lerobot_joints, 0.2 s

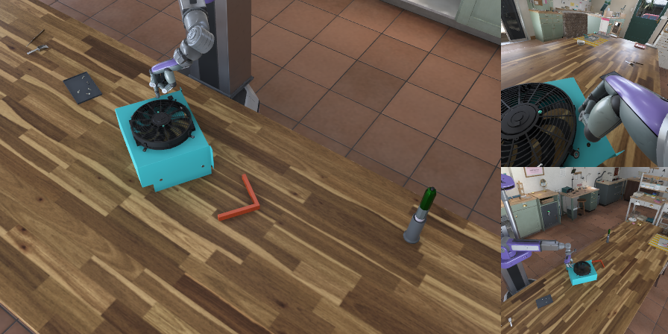R joints -49 85 148 -46 -86 136, 603 397 169, 47 14 -87, 28 -96 0, 0, tips 21 44 80, 18 50 119, 6 36 86, -9 31 78, -20 32 71. Torso joints 650. Base. Camera 1449 1380 1344, -51 -37 -77, -59 81 0
{"j1.pos": -48.6, "j2.pos": 85.2, "j3.pos": 148.5, "j4.pos": -45.9, "j5.pos": -85.9, "j6.pos": 136.1, "grip.pos": 0, "thumb_x.pos": 21.1, "thumb_y.pos": 44.0, "thumb_z.pos": 80.5, "index_x.pos": 17.8, "index_y.pos": 49.7, "index_z.pos": 119.3, "middle_x.pos": 6.3, "middle_y.pos": 36.2, "middle_z.pos": 85.7, "ring_x.pos": -8.5, "ring_y.pos": 30.9, "ring_z.pos": 77.8, "little_x.pos": -19.7, "little_y.pos": 32.2, "little_z.pos": 70.6, "t1.pos": 650.0, "forward.pos": 0.0, "left.pos": 0.0, "turn_left.pos": 0.0}

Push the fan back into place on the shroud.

{"j1.pos": -48.5, "j2.pos": 84.2, "j3.pos": 150.7, "j4.pos": -45.7, "j5.pos": -85.0, "j6.pos": 136.6, "grip.pos": 0, "thumb_x.pos": 20.7, "thumb_y.pos": 45.4, "thumb_z.pos": 79.6, "index_x.pos": 17.8, "index_y.pos": 49.6, "index_z.pos": 119.5, "middle_x.pos": 6.4, "middle_y.pos": 36.3, "middle_z.pos": 86.8, "ring_x.pos": -8.6, "ring_y.pos": 31.0, "ring_z.pos": 77.4, "little_x.pos": -18.9, "little_y.pos": 32.3, "little_z.pos": 71.1, "t1.pos": 650.0, "forward.pos": 0.0, "left.pos": 0.0, "turn_left.pos": 0.0}
